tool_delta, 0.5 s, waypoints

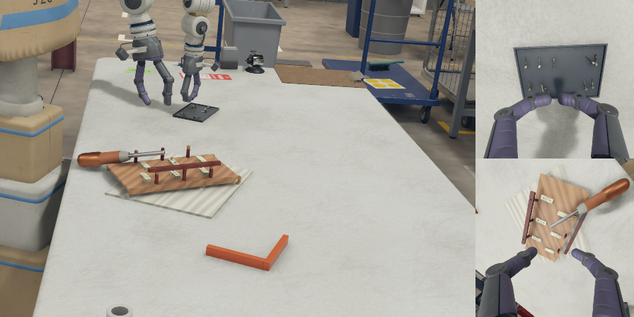R -140 550 1766, 26 96 -11, -69 26 68, 56, tips 0 -37 146, 0 35 147. L -80 709 2286, 0 100 0, -32 1 -95, 9, tips 0 13 130, 0 -12 130. Base. Camera 739, 3 36 93, 100 -9 0

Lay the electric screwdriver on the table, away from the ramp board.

R522539508487512397501t500500500i500500500 L501500501500500500501t500500499i500500500 B500500500
